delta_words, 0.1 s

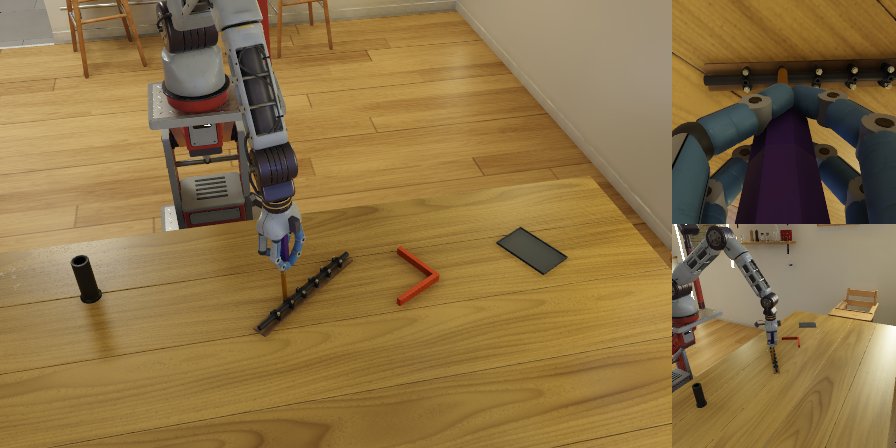R -108 974 1041, 2 100 2, 62 -3 78, 0, tips 21 -1 143, 18 10 146, -18 6 144, -18 -7 145. Base. Camera 1125, 0 64 76, 100 -1 0

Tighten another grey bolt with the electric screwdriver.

R near 2 tipaway 0t497518489i500464476m500470479r500535476 B500500500
